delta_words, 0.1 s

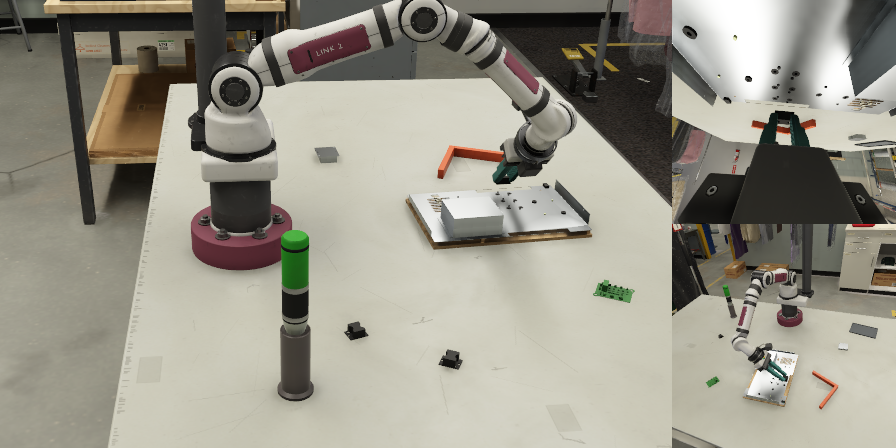R 327 681 1498, -14 72 68, -98 0 -19, 17. Camera 1496, 1 47 89, 100 -2 0

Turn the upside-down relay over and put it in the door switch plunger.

R right 4 down 10 near 3 tipaway 0 close 7
